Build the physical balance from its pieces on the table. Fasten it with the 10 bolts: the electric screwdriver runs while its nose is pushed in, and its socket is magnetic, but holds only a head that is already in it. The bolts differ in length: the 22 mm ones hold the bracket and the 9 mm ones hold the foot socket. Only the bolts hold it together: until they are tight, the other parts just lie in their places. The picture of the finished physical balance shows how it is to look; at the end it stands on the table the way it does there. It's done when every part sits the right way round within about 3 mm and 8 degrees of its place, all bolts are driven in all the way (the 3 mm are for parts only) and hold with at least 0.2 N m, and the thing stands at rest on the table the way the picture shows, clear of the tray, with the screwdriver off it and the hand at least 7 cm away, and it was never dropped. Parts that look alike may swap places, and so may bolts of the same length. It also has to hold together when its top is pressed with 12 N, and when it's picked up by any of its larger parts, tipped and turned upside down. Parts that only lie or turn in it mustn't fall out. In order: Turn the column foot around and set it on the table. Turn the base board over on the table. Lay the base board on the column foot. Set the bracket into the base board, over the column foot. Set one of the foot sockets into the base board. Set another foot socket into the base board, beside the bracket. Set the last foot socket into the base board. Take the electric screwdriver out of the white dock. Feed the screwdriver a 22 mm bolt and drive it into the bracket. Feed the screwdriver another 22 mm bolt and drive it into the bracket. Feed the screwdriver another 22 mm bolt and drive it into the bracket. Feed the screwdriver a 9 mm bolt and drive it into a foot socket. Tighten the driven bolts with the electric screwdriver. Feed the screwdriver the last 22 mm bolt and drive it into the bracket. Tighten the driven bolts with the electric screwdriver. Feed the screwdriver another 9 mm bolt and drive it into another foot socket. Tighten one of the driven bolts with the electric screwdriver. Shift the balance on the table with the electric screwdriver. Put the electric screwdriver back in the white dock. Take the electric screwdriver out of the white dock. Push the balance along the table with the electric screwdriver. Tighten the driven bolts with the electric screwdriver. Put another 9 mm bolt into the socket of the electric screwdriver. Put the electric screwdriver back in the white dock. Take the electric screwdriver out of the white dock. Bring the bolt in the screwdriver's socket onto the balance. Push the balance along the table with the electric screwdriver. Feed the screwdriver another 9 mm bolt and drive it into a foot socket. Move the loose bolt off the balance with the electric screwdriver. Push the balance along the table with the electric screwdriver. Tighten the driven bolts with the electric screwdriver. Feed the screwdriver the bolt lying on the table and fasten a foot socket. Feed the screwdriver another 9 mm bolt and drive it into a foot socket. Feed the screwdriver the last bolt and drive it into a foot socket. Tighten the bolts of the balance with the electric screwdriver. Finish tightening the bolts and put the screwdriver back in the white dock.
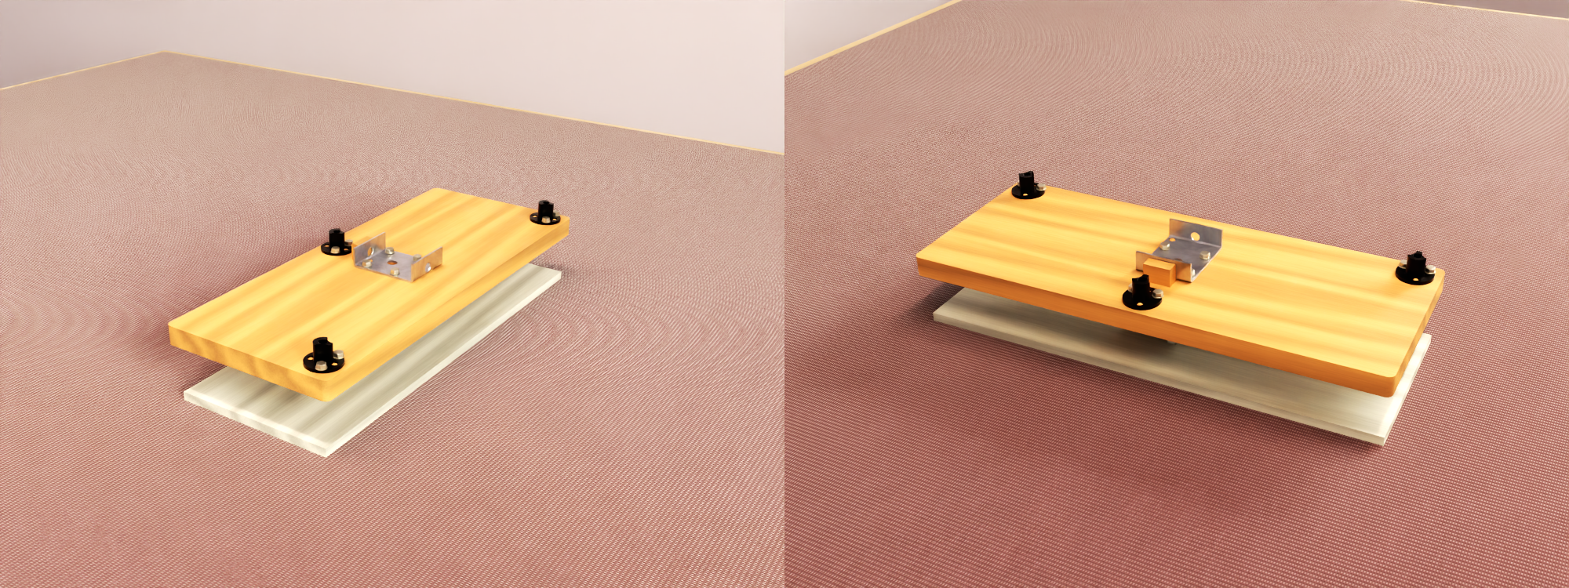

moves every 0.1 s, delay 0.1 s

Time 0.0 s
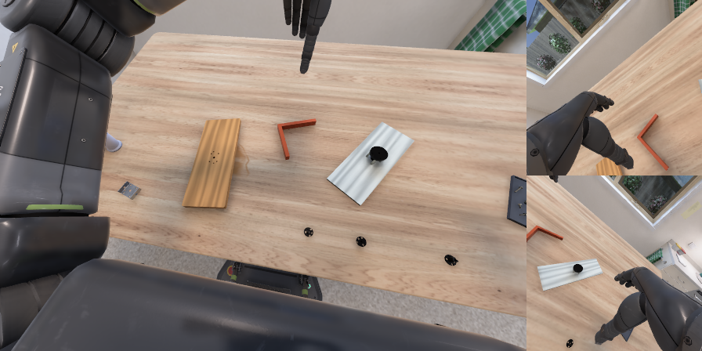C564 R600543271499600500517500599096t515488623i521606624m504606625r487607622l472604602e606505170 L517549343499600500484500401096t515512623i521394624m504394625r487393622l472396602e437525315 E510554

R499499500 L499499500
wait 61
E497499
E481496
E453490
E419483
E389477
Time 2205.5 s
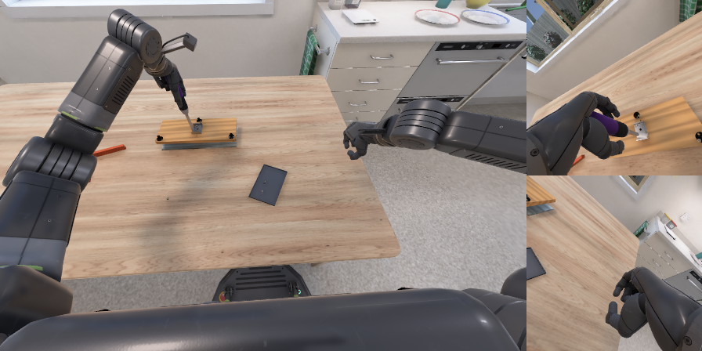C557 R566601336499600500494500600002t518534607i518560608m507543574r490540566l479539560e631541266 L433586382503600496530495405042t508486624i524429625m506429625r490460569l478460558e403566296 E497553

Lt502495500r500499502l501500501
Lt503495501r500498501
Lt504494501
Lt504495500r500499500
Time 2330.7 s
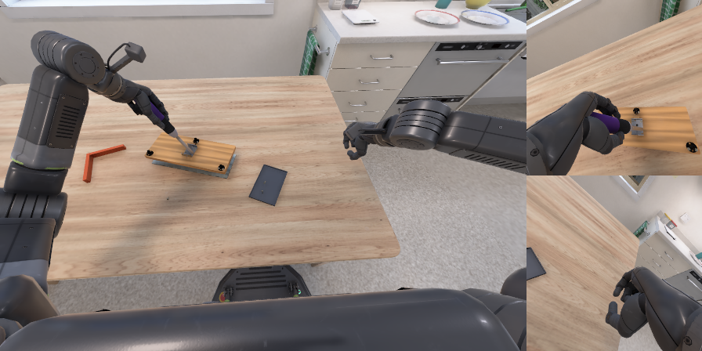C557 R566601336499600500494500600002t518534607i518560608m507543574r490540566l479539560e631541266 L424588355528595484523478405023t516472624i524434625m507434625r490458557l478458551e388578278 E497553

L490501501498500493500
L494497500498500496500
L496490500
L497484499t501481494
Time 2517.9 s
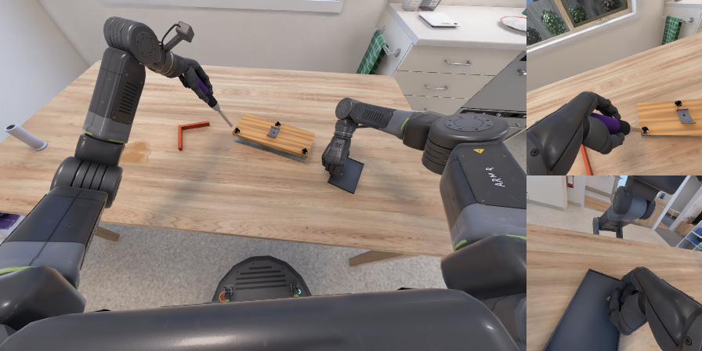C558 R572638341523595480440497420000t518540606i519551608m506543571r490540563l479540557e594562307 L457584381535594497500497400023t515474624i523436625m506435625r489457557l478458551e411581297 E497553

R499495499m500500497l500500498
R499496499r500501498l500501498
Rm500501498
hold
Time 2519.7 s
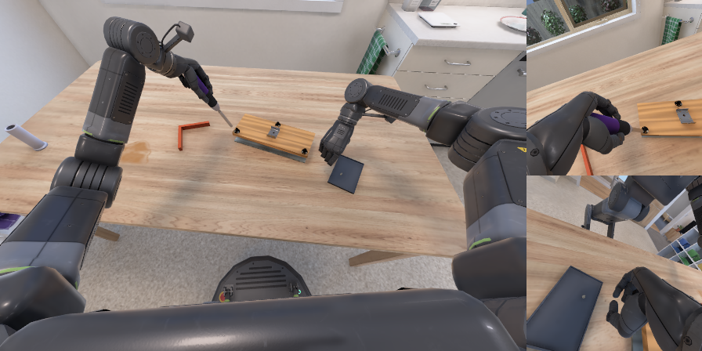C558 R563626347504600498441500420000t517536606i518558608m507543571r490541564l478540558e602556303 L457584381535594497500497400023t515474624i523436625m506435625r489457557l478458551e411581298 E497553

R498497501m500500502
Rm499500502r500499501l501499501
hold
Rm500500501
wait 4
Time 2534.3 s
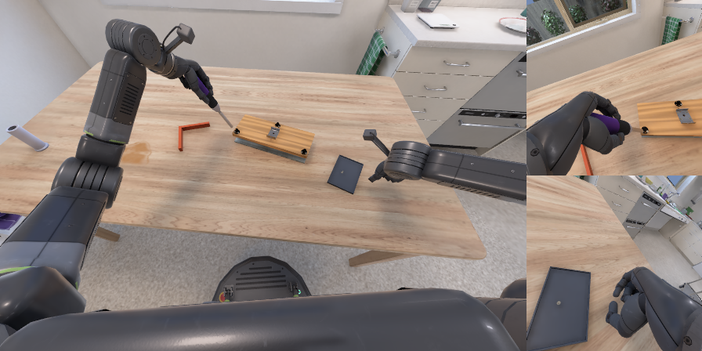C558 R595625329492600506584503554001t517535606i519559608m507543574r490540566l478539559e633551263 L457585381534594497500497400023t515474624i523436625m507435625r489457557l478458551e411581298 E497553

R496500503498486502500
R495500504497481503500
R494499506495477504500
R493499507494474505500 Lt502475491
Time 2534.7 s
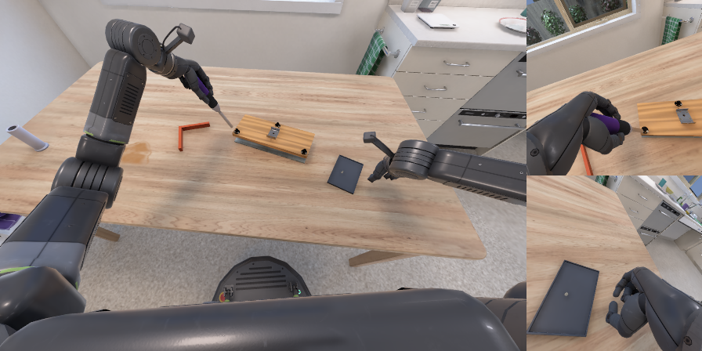C558 R594626331488599500571508570001t517535606i519559608m507543574r490540566l478539559e634551260 L457585381534594497500497400023t515474624i523436625m507435625r489457557l478458551e411581298 E497553

R493499507493473505500
R493500507492473506500
R493499507491473506500
R492498508490473506500
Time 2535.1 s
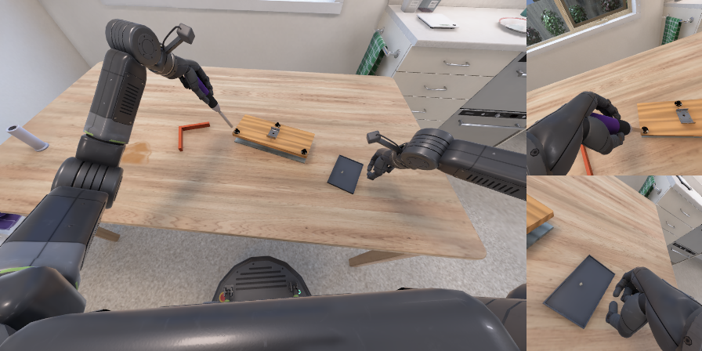C558 R590626334483597481535524591001t517535606i519559608m507543574r490540566l478539559e635550259 L457585381534594497500497400023t515474624i523436625m507435625r489457556l478458551e411581298 E497553

R491498507491473505500e495494517
R491499507492472504500
R491500506492472503500
R490500506493471503500
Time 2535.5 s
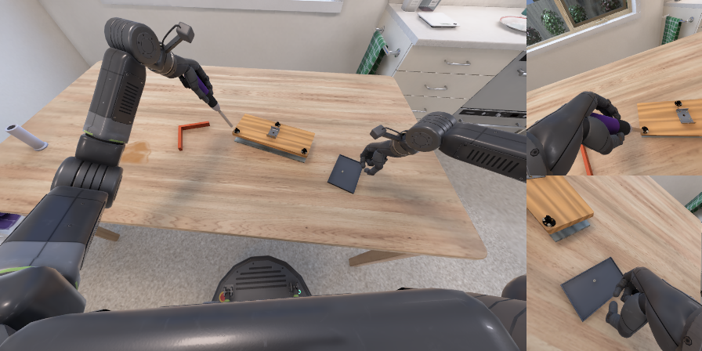C558 R587626336488592464497536593001t517535606i519559608m507543574r490540566l478539559e632548266 L457584381534594497500497400023t515474624i523436625m507435625r489457556l478458551e411581298 E497553

R490500506494471504500
R490501506496471504500
R490502505497471504500
R490502505500471505500
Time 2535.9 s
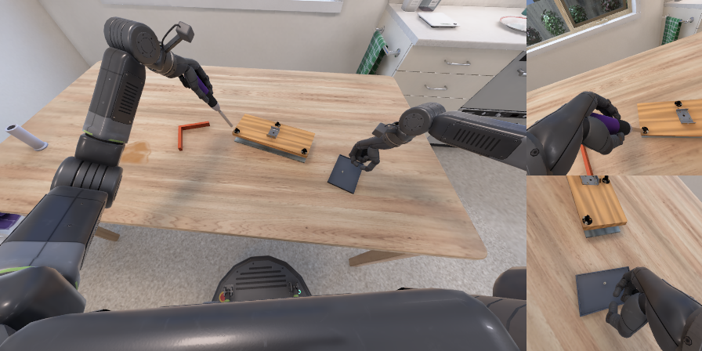C558 R584626338498590456464541584001t517535606i519559608m507543574r490540566l478539559e629548273 L457584381534594497500497400023t515474624i523436625m507435625r489457556l478458551e411581298 E497553

R490502506502471507500
R492502505503472509500
R492502505505473511500e493506511
R493502504506474512500
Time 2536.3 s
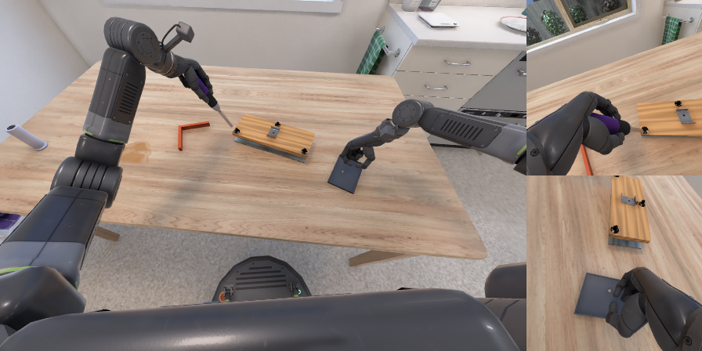C558 R581628341506591459430533563001t517535606i519559608m507543574r490540566l478539559e626551279 L457584381534594497500497400023t515474624i523436625m507435625r489457556l478458551e411581298 E497553

R493502504506475514500
R492503504505476515500
R492504504504476515500
R493504504503479513500
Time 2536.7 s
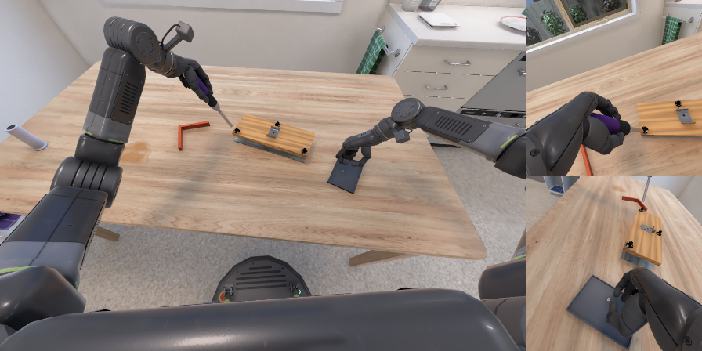C558 R578629343500594467408513537001t517535606i519559608m507543574r490540566l478539559e623555283 L457584381534594497500497400023t515474624i523436625m507435625r489457556l478458551e411581298 E497553

R494503503502482511500
R495501502502487507500
R497500501501491505500
R498499500500495502500 Li498513496
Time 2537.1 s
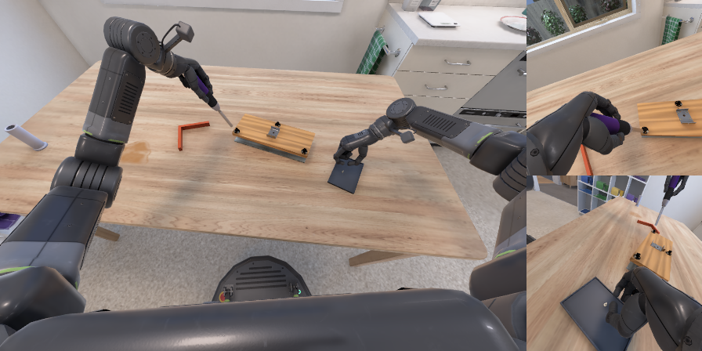C558 R576631345494595469401498514001t517535606i519559608m507543574r490540566l478539559e618561288 L457584381534594497500497400023t515474624i523436625m507435625r489457556l478458551e411581298 E497553

hold
hold
R500499499
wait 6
Lt501475492
hold
hold
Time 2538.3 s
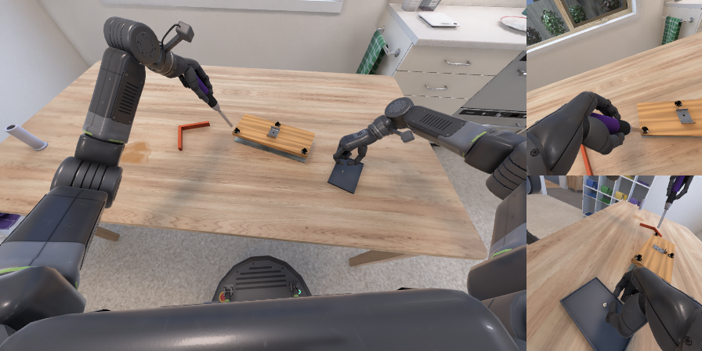C558 R576631345494595469401498512001t517535606i519559608m507543574r490540566l478539559e617561289 L457584381534594497500497400023t515474624i523436625m507435625r489457556l478458551e411581298 E497553

hold
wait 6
R500497502502500500500
R500495506505500499500
R500492513509500498500
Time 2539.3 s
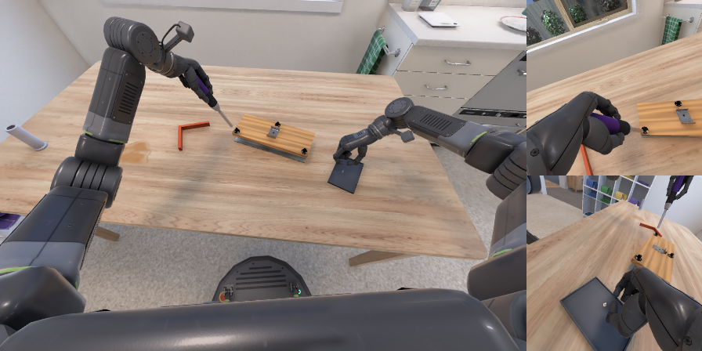C558 R576631345494595469401498512001t517535606i519559608m507543574r490540566l478539559e617561289 L457584381534594497500497400023t515474624i523436625m507435625r489457556l478458551e411581298 E497553

R500490519513500498500e500492501
R500488524515500498500
R499487524516500497500
R499489520514500497500
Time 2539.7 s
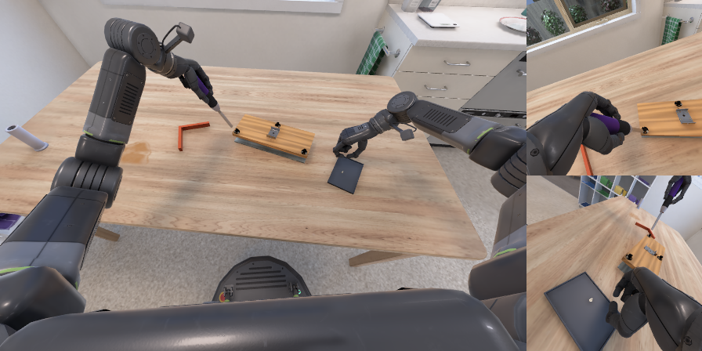C558 R576628353497599485401498512001t517535606i519559608m507543574r490540566l478539559e618559289 L457584381534594497500497400023t515474624i523436625m507435625r489457556l478458551e411581298 E497553

R499491514510500498500
R499495507505500499500 Lt502475492
R499497502502500500500
hold
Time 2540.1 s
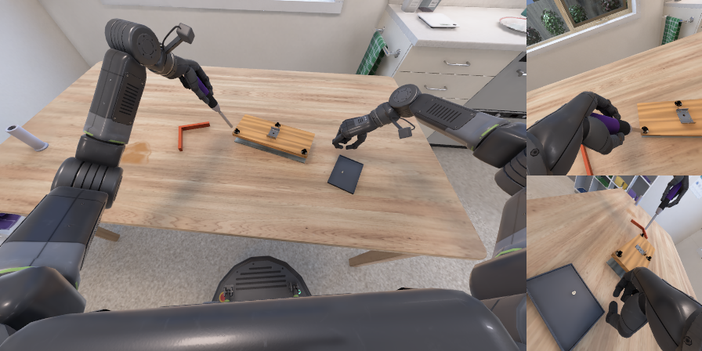C558 R576625361500600499401500512001t517535606i519559608m507543574r490540566l478539559e618558289 L457585381534594497500497400023t515474624i523436625m507435625r489457556l478458551e411581298 E497553

R499499499
hold
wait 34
R500499498500498499500
R499500496499494499500
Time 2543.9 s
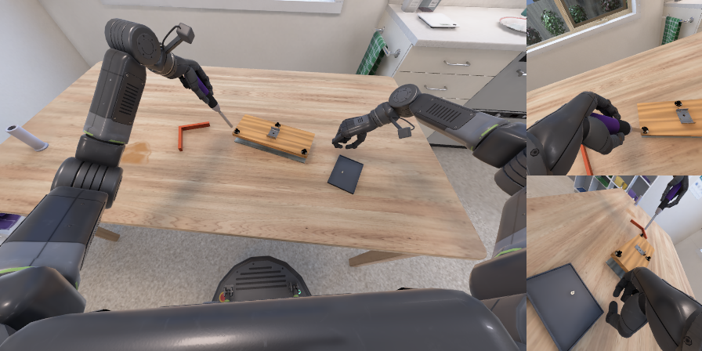C558 R576625361500600499401500511001t517535606i519559608m507543574r490540566l478539559e618558289 L457585381534594497500497400023t515474624i523436625m507435625r489457556l478458551e411581298 E497553

R499501494498489498500
R498501492498484497500
R497501490497479496500
R497502488496475496500e483498518
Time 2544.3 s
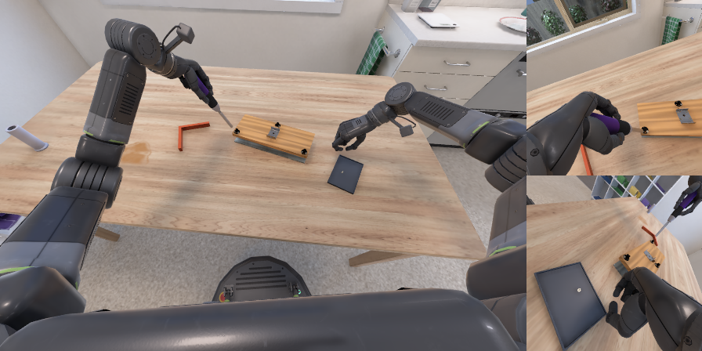C558 R576626359503600497400503494001t517535606i519559608m507543574r490540566l478539559e616558292 L457585381534594497500497400023t515474624i523436625m507435625r489457556l478458551e411581298 E497553

R497502486495473495500
R497502486495471495500
R497502486494471495500
R497503485493471495500
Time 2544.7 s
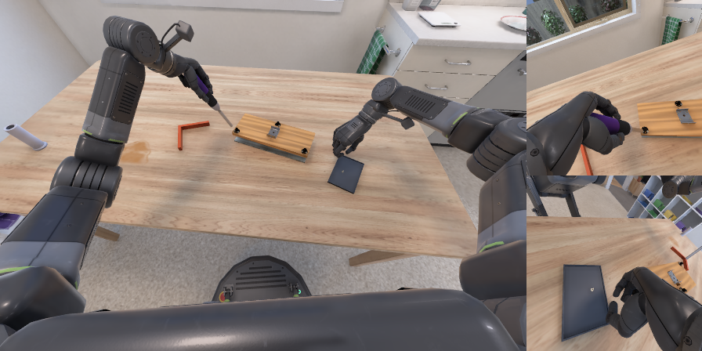C558 R575627353511599494410507457001t517535606i519559608m507543574r490540566l478539559e609557298 L457584381534594497500497400023t515474624i523436625m507435625r489457556l478458551e411581298 E497553

R496503484492471495500
R496503484492472496500e477501516
R496503485491472497500
R498503487492474497500
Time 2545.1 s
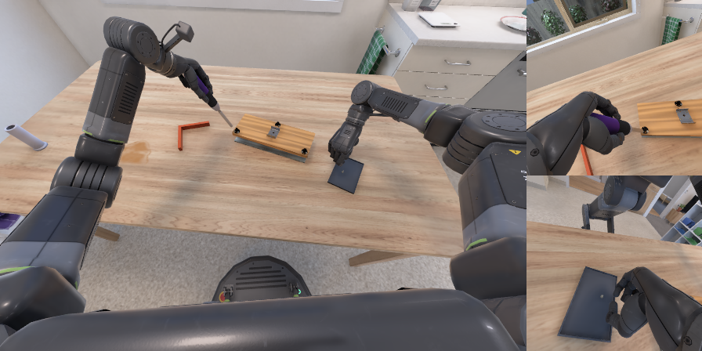C558 R574629346521597489439504421001t517535606i519559608m507543574r490540566l478539559e599558305 L457584381534594497500497400023t515474624i523436625m507435625r489457556l478458551e411580297 E497553

R498503489493478497500
R498502490494482497500
R498501493496488498500
R499500495498493499500
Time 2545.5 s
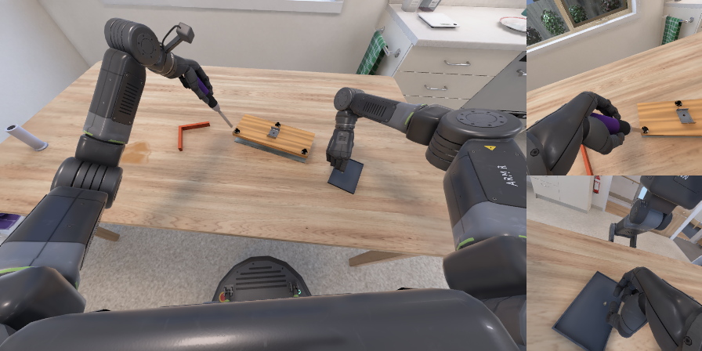C558 R574631343527595487460499408001t517535606i519559608m507543574r490540566l478539559e595560307 L457585381534594497500497400023t515474624i523436625m507435625r489457556l478458551e411581298 E497553

R499499497499497499500
hold
R500499499500500500500
hold
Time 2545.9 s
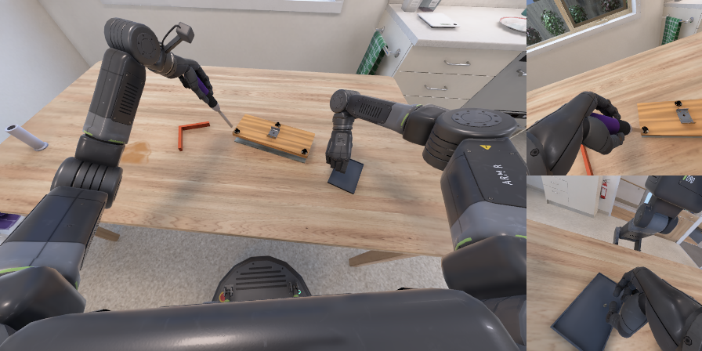C558 R574631343528595487464498407001t517535606i519559608m507543574r490540566l478539559e594560308 L457584381534594497500497400023t515474624i523436625m507435625r489457556l478458551e411581298 E497553

hold
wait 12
Lt503475492
hold
hold
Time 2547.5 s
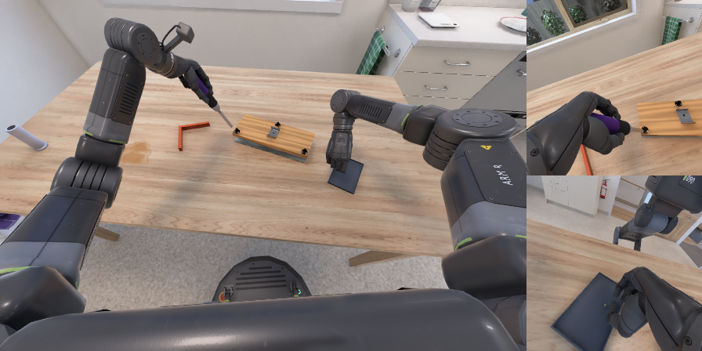C558 R574631343528595487464498407001t517535606i519559608m507543574r490540566l478539559e594560308 L457585381535594497500497400023t515474624i523436625m507435625r489457556l478458551e411581298 E497553

hold
Lt502475492
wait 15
R500498499500502499500
R500498499500506498500
R500498499500513497500
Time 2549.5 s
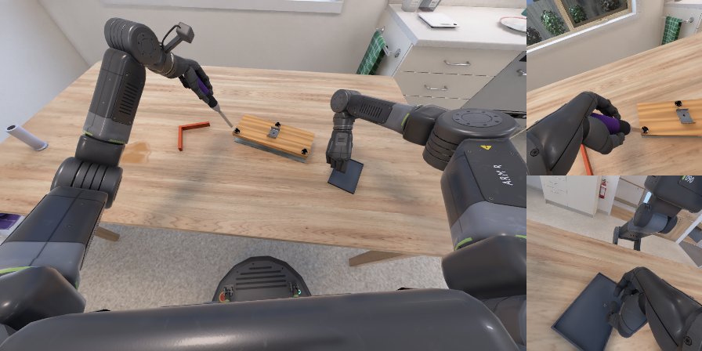C558 R574631343529595487462498408001t517535606i519559608m507543574r490540566l478539559e594560308 L457585381535594497500497400023t515474624i523436625m507435625r489457556l478458551e411581298 E497553

R501498500500520496500e502500500
R501498500500526494500
R501498500501529494500 Lt501475492
R501498500502530493500
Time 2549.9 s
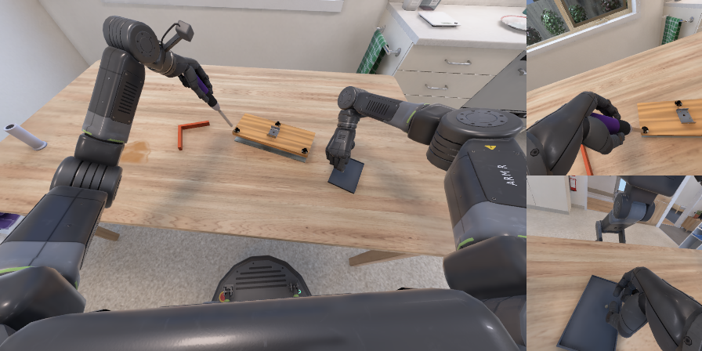C558 R574630342529593476433502426001t517535606i519559608m507543574r490540566l478539559e596560306 L457584381535594497500497400023t515474624i523436625m507435625r489457556l478458551e411581298 E497553

R502499500503530493500
R502499500503529493500e516496490
R502499500504529492500
R501498499505529491500
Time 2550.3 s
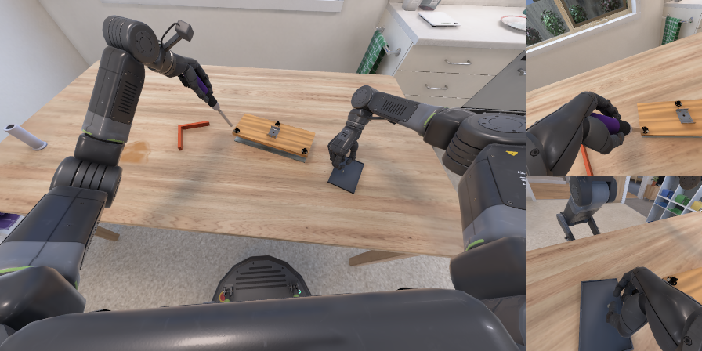C558 R575630343528591469411511455001t517535606i519559608m507543574r490540566l478539559e602559303 L457584381535594497500497400023t515474624i523436625m507435625r489457556l478458551e411581298 E497553

R501498499505529490500
R501497500506528489500e519489486
R500497500506527488500
R500497499506526486500
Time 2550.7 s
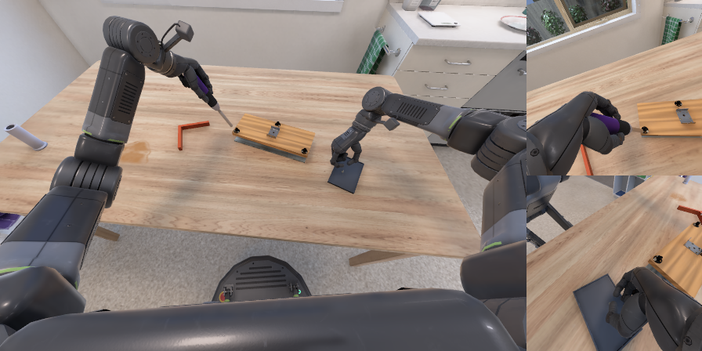C558 R575629343528589464404527494001t517535606i519559608m507543574r490540566l478539559e610556298 L457584381534594497500497400023t515474624i523436625m507435625r489457556l478458551e410581298 E497553

R500497499506525485500
R500497499506525484500
R500496499505525484500e503486497
R500497500504525485500
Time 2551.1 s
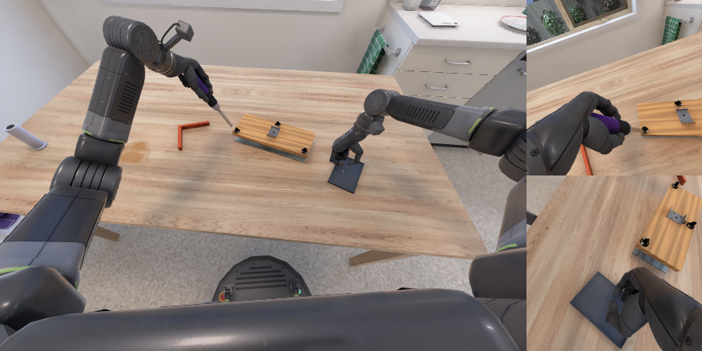C558 R576629343533585460416546529001t517535606i519559608m507543574r490540566l478539559e615551293 L457584381534594497500497400023t515474624i523436625m507435625r489457556l478458551e411581298 E497553

R500497501505524486500
R501498500506525486500
R501497500507526487500
R501497499508526488500e501489499
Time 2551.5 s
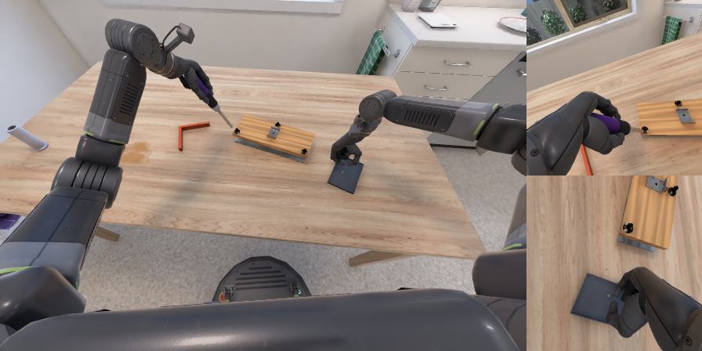C558 R577629343534581453446558561001t517535606i519559608m507543574r490540566l478539559e615546293 L457585381534594497500497400023t515474624i523436625m507435625r489457556l478458551e411581298 E497553

R501498499511525490500
R501499498514524492500 Lt502475492
R501499497518522494500
R501500496520520495500
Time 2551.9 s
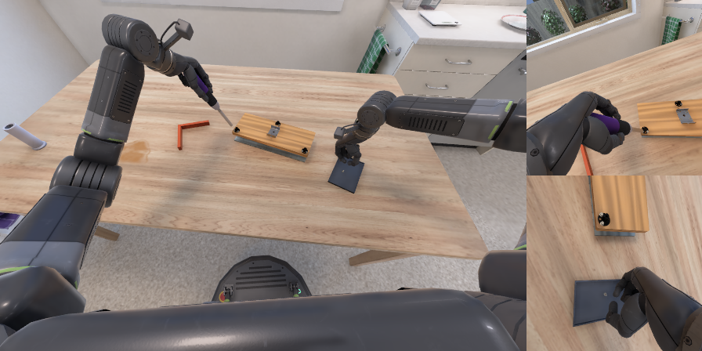C558 R577627343529585456474552581001t517535606i519559608m507543574r490540566l478539559e617543290 L457583381535594497500497400023t515474624i523436625m507435625r489457556l478458551e411580298 E497553

R501500496522519495500
R500501497523518494500
R500502497524517493500e501504499
R499504497523516493500
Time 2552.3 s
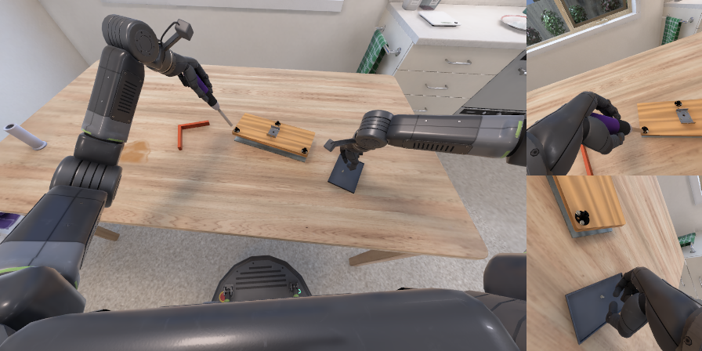C558 R578629343528594479503521598001t517535606i519559608m507543574r490540566l478539559e621544286 L457584381534594497500497400023t515474624i523436625m507435625r489457556l478458551e411580298 E497553

R499507497520514494500
R499512498514510495500
R500516499508506497500e494519507
R500516499
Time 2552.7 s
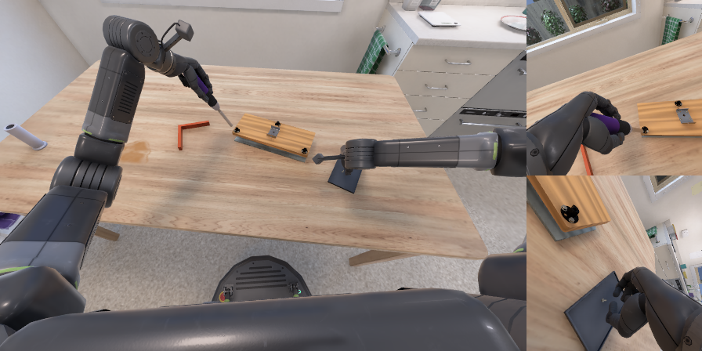C558 R578633343533594494518500598001t517535606i519559608m507543574r490540566l478539559e619547288 L457584381534594497500497400023t515474624i523436625m507435625r489457556l478458551e411581298 E497553

R500512498501501499500
R500507499
R500504499
hold
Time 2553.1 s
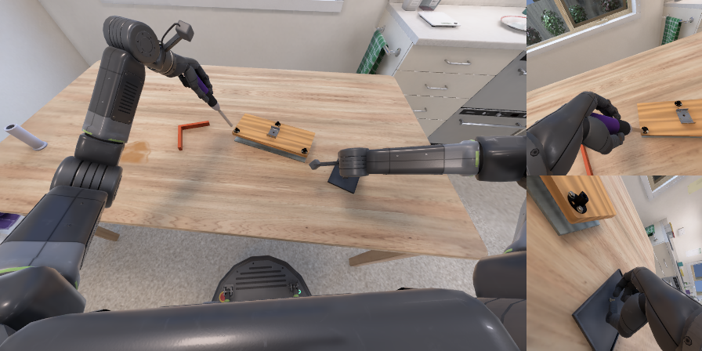C558 R578638343534594495519499598001t517535606i519559608m507543574r490540566l478539559e618552290 L457584381534594497500497400023t515474624i523436625m507435625r489457556l478458551e411581298 E497553

R499500499
hold
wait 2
Rt500501500i500499500
Rt500505500i500495500
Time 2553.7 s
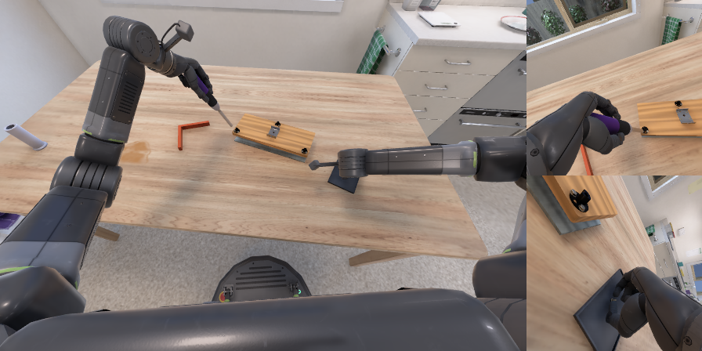C558 R578638343534594495519499598001t517535606i519559608m507543574r490540566l478539559e618552290 L457584381534594497500497400023t515474624i523436625m507435625r489457556l478458551e411581298 E497553

hold
Ri500495500
Rt500498500i500498500
Rt500500498i500497498m500500499r500500499
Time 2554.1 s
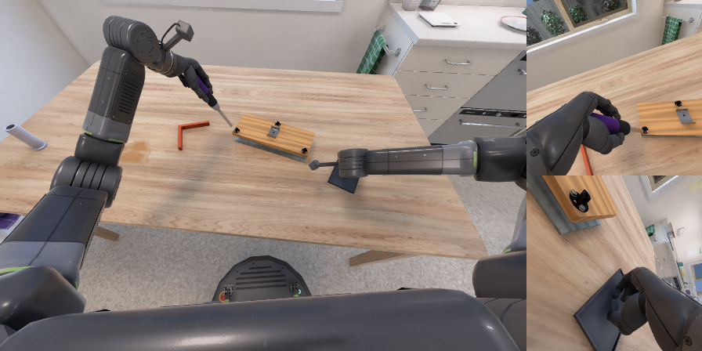C558 R578638343534594495519499598000t517538607i519555608m507543574r490540566l478539559e618552290 L457584381534594497500497400023t515474624i523436625m507435625r489457556l478458551e411581298 E497553

Rt501501498i501497498m500500497r500500497l501501498
Rt501503498i501497498m500500497
Rm500500497r500500497l501500497
R500497499m500500497r500500497l500500498
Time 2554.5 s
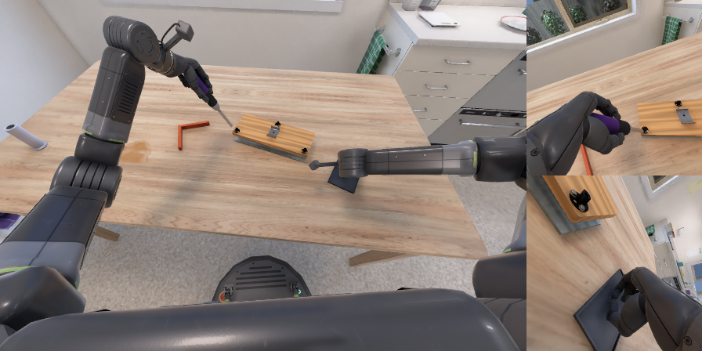C558 R578638343534594495519499598000t518538606i519553607m507543571r490540564l479540557e618552290 L457584381534594497500497400023t515474624i523436625m507435625r489457556l478458551e411581298 E497553

R500496499t500502499m500500497r500500497l500500498
R500494499501500501500i500498500m500500497r500501498l500501498
R500492499501500503500m500501498r500501498
R501491499501500508500l500501499
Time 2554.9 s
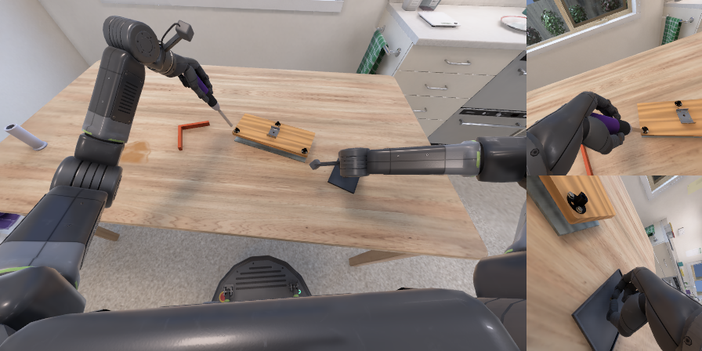C558 R578637343533594495519498598000t518538606i519553607m507544567r490540560l479540555e618552289 L457584381534594497500497400023t515474624i523436625m507435625r489457556l478458551e411581298 E497553

R502492499502500513500t500503499r500501499
R504495498504500517500i500498499
R504497497504499521500
R505498497504499523500
